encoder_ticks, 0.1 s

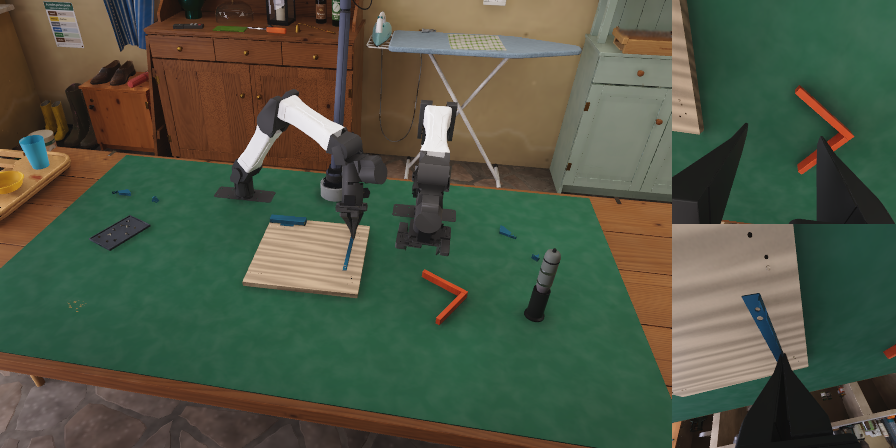R joints 62 35 70 56 114 59, 316 110 73, 50 7 -86, -1 100 7, 0. L joints 0 22 79 77 88 -2, 394 296 113, 2 -3 -100, 3 100 -3, 75. Camera 1441 267 916, -80 -15 -58, -18 98 0
2756,2450,2846,2683,3346,2714,0,2048,2304,2948,2927,3052,2028,75

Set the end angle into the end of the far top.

2769,2469,2859,2652,3348,2719,0,2048,2304,2948,2927,3052,2028,75
